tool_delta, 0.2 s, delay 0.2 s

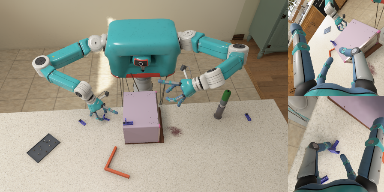R -241 1041 749, 38 92 -9, -24 0 -97, 36, tips 0 -25 123, 96 0 108, 0 25 124, -89 0 114. L 103 757 657, -84 54 6, 7 0 100, 26, tips 0 20 123, 93 0 111, 0 -19 123, -91 0 113. Base. Camera 1088, -1 76 65, 100 1 0

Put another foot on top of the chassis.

R500500500500500500485t500508500i500500500m500491500r493500494 L500500500500500500501t500500500i503500497m500500500r496500496
